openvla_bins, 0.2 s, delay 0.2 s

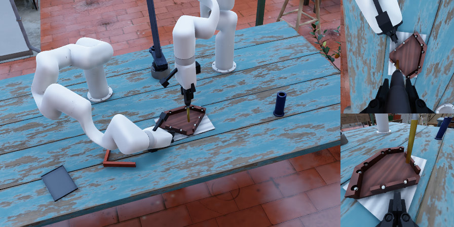R -2 90 1524, 59 -8 80, 76 39 -52, 0. L 67 -86 1441, 8 75 66, -42 -57 70, 33. Camera 1113, -7 -74 -67

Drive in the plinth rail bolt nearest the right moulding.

128 128 128 128 128 128 0 134 125 132 128 128 128 0
